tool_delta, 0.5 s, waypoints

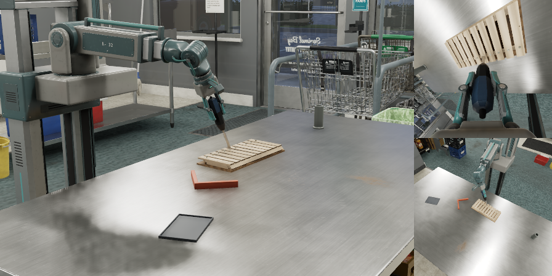R 27 410 1944, 31 91 27, -80 40 -45, 30. Base. Camera 578, 0 25 97, 100 1 0

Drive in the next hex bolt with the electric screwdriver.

R496475488469506500490 B500500500
